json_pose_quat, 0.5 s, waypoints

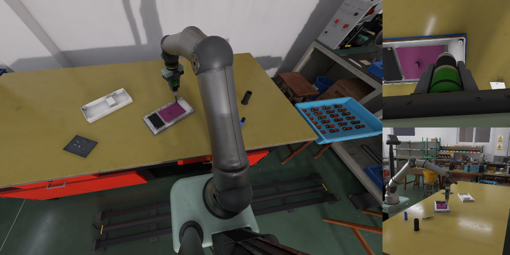R 627 135 149, -1 0 -100, 50 -87 -1, 37. Base. Camera 2 139 643, 55 -9 -83, -16 -99 0
{"arm": {"position": [0.627, 0.135, 0.149], "rotation": [0.001, -0.966, -0.258, 0.006], "gripper": 0.037}, "base": [0.000, 0.000, 0.000]}

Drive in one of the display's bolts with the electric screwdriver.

{"arm": {"position": [0.627, 0.135, 0.162], "rotation": [0.001, -0.963, -0.271, 0.006], "gripper": 0.027}}
